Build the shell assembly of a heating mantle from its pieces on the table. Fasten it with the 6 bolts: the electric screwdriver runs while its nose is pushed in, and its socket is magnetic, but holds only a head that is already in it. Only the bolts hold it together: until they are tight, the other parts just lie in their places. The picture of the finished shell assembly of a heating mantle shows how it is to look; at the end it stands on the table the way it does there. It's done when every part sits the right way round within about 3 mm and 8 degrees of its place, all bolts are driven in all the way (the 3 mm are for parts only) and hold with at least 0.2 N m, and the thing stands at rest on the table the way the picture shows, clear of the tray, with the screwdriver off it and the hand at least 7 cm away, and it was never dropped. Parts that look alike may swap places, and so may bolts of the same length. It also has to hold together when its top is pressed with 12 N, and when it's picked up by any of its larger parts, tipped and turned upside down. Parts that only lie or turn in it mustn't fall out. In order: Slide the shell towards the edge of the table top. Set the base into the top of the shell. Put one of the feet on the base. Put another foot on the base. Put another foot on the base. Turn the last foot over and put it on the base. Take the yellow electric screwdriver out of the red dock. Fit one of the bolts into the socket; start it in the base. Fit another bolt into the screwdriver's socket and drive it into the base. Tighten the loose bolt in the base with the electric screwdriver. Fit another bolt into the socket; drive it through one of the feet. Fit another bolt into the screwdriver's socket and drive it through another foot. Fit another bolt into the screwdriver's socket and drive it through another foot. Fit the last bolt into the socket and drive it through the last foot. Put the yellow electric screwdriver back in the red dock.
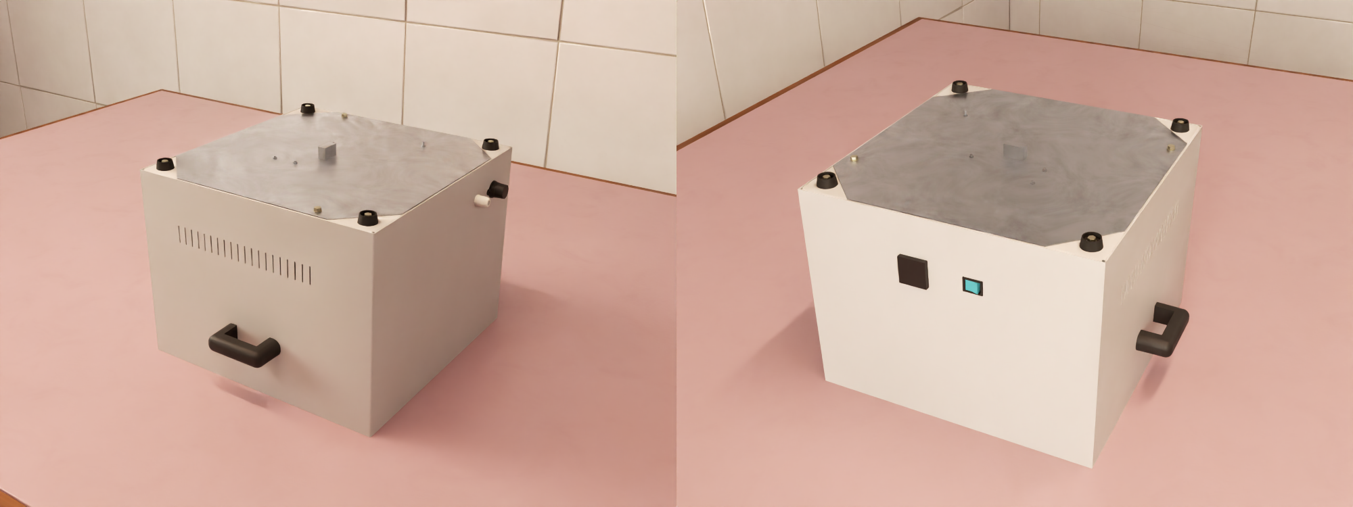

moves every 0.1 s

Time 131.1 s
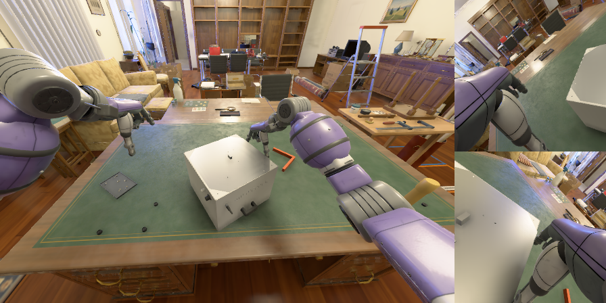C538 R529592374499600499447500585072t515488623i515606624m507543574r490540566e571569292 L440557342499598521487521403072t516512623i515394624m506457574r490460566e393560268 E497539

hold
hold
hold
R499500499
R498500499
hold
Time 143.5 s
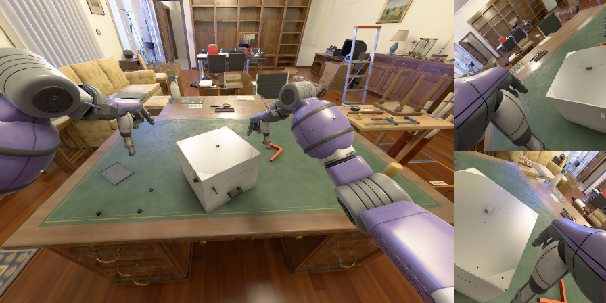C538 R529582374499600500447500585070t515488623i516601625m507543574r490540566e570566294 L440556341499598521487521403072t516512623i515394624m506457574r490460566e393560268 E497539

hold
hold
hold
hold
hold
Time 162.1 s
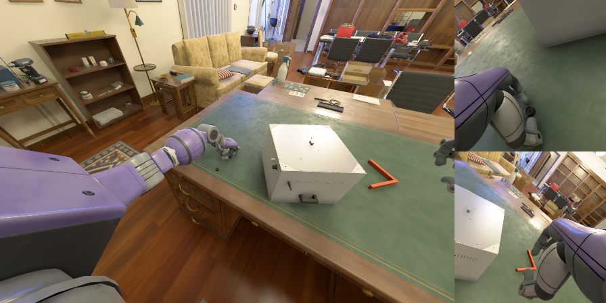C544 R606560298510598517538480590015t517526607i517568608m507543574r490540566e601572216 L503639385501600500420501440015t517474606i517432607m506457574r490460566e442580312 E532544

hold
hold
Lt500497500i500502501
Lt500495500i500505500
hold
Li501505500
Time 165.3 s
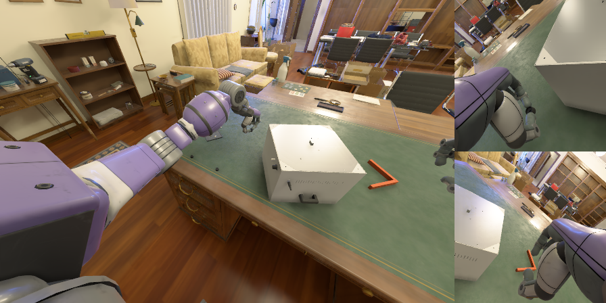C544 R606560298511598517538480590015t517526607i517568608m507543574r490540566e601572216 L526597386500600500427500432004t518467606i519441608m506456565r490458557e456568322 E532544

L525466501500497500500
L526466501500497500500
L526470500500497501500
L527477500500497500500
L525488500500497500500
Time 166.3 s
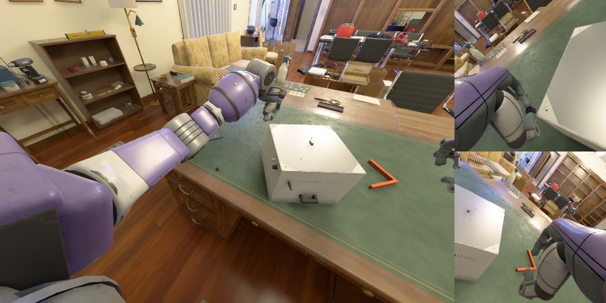C544 R606560298510598517538480590015t517526607i517568608m507543574r490540566e601572216 L543584386500600500432500426004t518467606i519441608m506456565r490458557e473558324 E533544

Lt499498499
hold
hold
Lt500498499
hold
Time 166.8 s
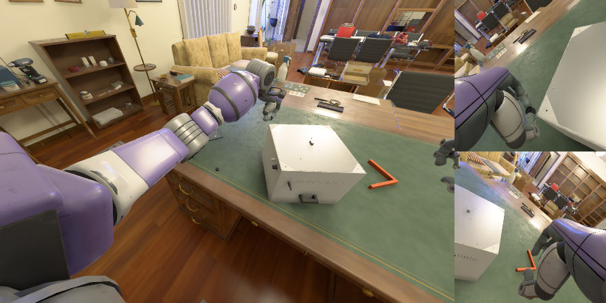C544 R606560298510598517538480590015t517526607i517568608m507543574r490540566e601572216 L543584387500600500432500426004t517467606i519441608m506456565r490458557e473558324 E532544

hold
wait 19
L501501500
L504503498
L508506495
L509510494501501500500
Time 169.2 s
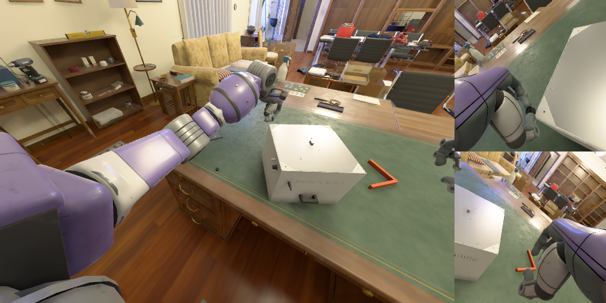C544 R606560298510598517538480590015t517526607i517568608m507543574r490540566e601572216 L545586386500600500432500426004t517467606i519441608m506456565r490458557e474559323 E532544

L508512494t501498499
L505511496
L503508498
L501505500
hold
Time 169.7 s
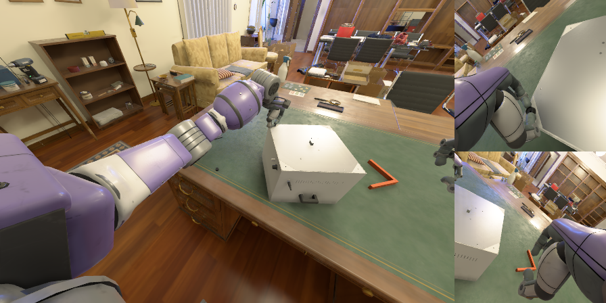C544 R606560298510598517538480590015t517526607i517568608m507543574r490540566e601572216 L547590384500600501432500427004t518467606i519441608m506456565r490458557e474561322 E532544

hold
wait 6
L500501500
Lt499498499
hold
L500501500
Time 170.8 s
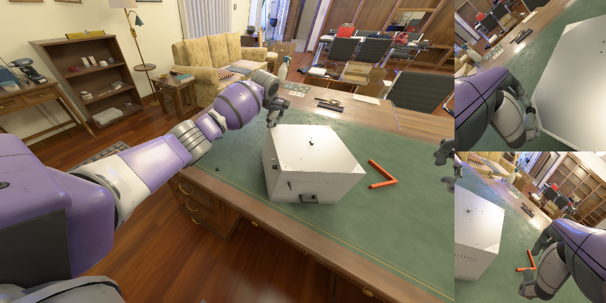C544 R606560298510598517538480590015t517526607i517568608m507543574r490540566e601572216 L547591384500600501432500427004t517467606i519441608m506456565r490458557e474561322 E532544

Lt500498499
L500501500
L500501500
hold
hold
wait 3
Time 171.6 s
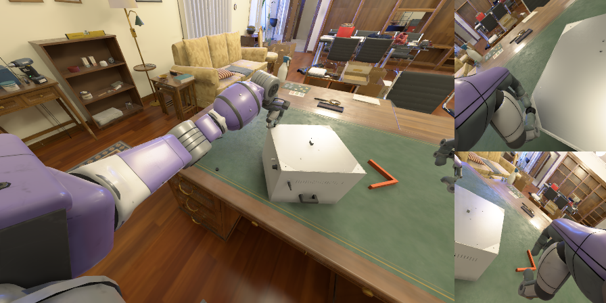C544 R606560298510598517538480590015t517526607i517568608m507543574r490540566e601572216 L547591384500600501432500427004t517467606i519441608m506456565r490458557e474562322 E532544

Le502503498
hold
hold
Li500503498
Lt500499500i500501500
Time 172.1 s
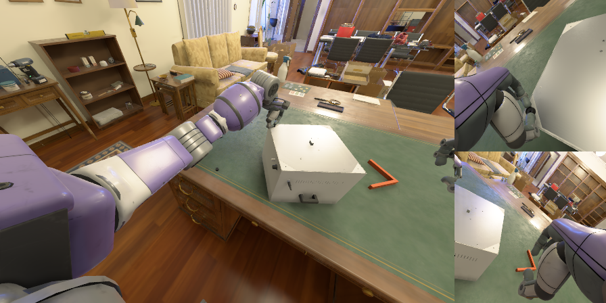C544 R606560298510598517538480590015t517526607i517568608m507543574r490540566e601572216 L547591384500600501432500427004t517467606i518441607m506456565r490458557e475562322 E532544

Lt500501500i500499500
Lt500502500i500498500
L500501500t500503500i500497500
Lt500503500i500497500
Lt499506500i499493500m500500502r500501502
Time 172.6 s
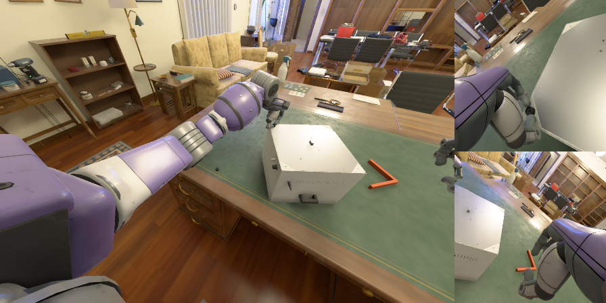C544 R606560298510598517538480590015t517526607i517568608m507543574r490540566e601572216 L547591384500600501432500427009t517470606i518438607m506456565r490458557e475562321 E532544

L500500500t500505500i499492500m500501505r500501505
Li499492500m500501507r500501505
Li498494500m500500506r500501505
Lm500500504r500501504
Lm500500503
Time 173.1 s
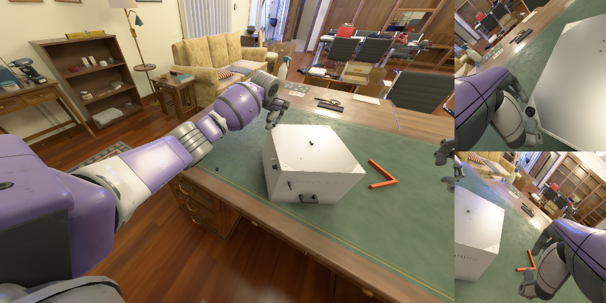C544 R606560298510598517538480590015t517526607i517568608m507543574r490540566e601572216 L547591384500600501432500427017t517475606i517428607m506456573r490460565e475562321 E532544

Li500501501r500500502
Lt500499500
Li500502501
Li500502500
Li500503500
hold
Li500503500
Li500503500
L500499499i500504500
L499496499i500504499
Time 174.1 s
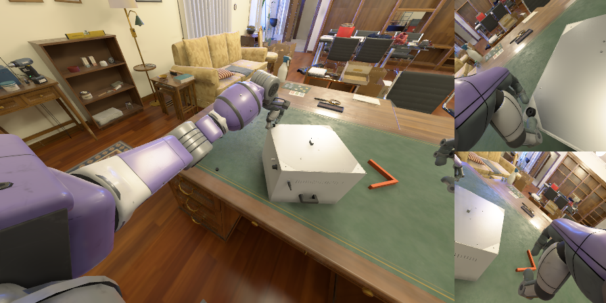C544 R606560298510598517538480590015t517526607i517568608m507543574r490540566e601572216 L547591384500600500432500427015t517474606i517432608m506457574r490460566e475562322 E532544

L499492500
L497489502i500499500
L495489504
L493489505
L493490506
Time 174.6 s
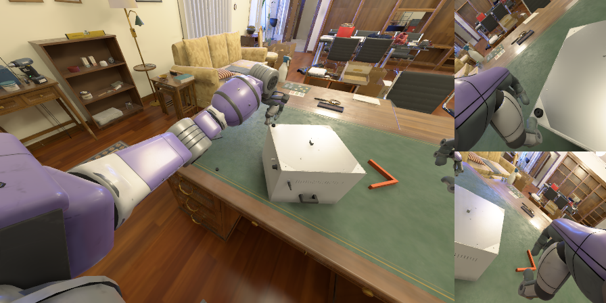C544 R606560298510598517538480590015t517526607i517568608m507543574r490540566e601571216 L545586385500600500432500427014t517474606i517432608m506457574r490460566e474560323 E532544

L493492505
hold
hold
hold
hold
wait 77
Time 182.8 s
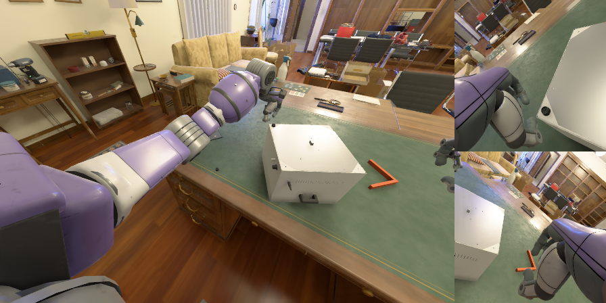C544 R606560298510598517538480590015t517526607i517568608m507543574r490540566e601572216 L544584386500600501432500427014t517474606i517432608m506457574r490460566e473559323 E532544

L496494499
L490484497499501500500
L478488493499502500500
L465505489500503500500
L457520487500504500500
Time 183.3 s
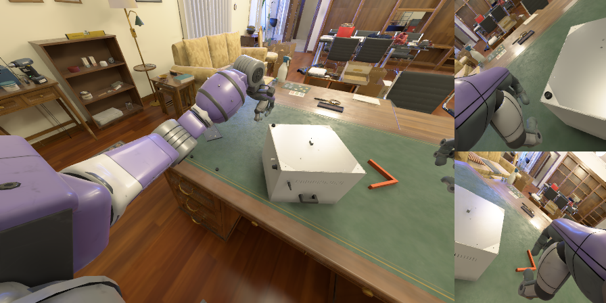C544 R606560298510598517538480590015t517526607i517568608m507543574r490540566e601572216 L533582383500600501429500429014t517474606i517432608m506457574r490460566e465562324 E532544

L456524487500504500500
L458527487499504500500
L459529486499504500500
L459530487499504500500
L459530488499503500500
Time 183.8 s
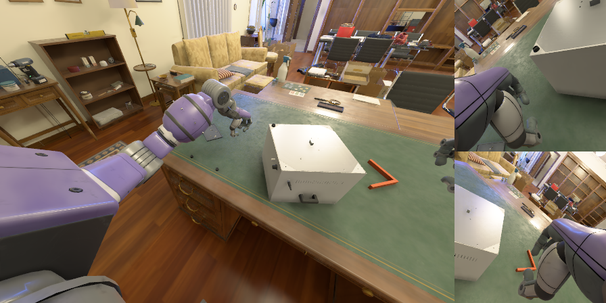C544 R606560298510598518538480590015t517526607i517568608m507543574r490540566e601572216 L511597376500600500424500434014t517474606i517432608m506457574r490460566e441573317 E532544

L459532488499503500500
L461534488499503500500
L462534489500503500500
L463534489500503500500
L466536489
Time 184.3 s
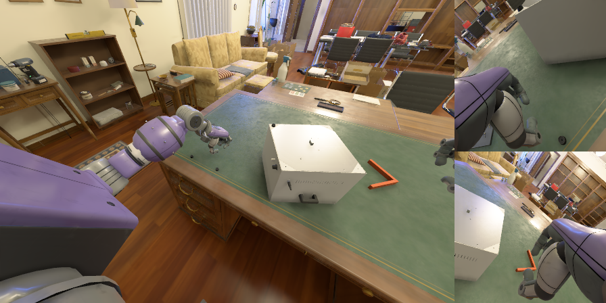C544 R606560298510598518538480590015t517526607i517568608m507543574r490540566e601572216 L490615370501600500421500438014t517474606i517432608m506457574r490460566e421577306 E532544

L471538491499502500500
L480538494
L490534497500501501500
L498523499
L500511500
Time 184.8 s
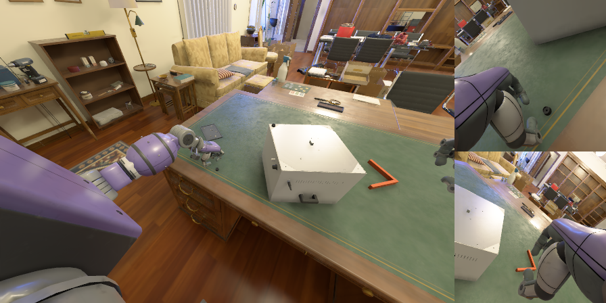C544 R606560298510598517538480590015t517526607i517568608m507543574r490540566e601572216 L483631368500600500420500440014t517474606i517432608m506457574r490460566e416580299 E532544

hold
hold
hold
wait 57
L502502499
L506507496
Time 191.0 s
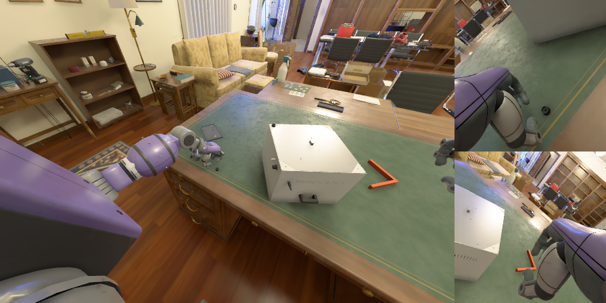C544 R606560298510598517538480590015t517526607i517568608m507543574r490540566e601572216 L484631368500600500420500440014t517474606i517432608m506457574r490460566e416581299 E532544

L508511494500500499500
L508514494
L506514495
L504512496
L501508498
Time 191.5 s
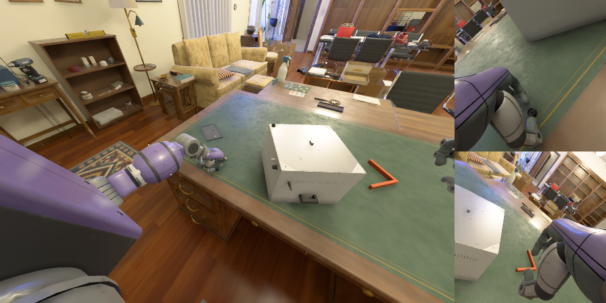C544 R606560298510598517538480590015t517526607i517568608m507543574r490540566e601571216 L487638365501600500420500440014t517474606i517432608m506457574r490460566e419584297 E532544

hold
L500501500
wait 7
L500501500
hold
L500501500
